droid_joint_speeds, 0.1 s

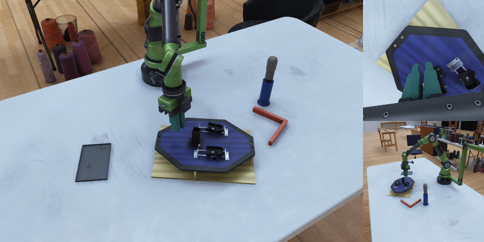R joints 10 25 -14 102 -5 60 -66, 407 -143 108, 7 3 -100, -35 94 0, 10. Camera 1015 -469 768, -64 36 -68, 49 87 -1

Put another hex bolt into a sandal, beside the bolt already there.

[0.30, 0.09, -0.23, -0.04, 0.29, -0.17, 0.37, 0.86]
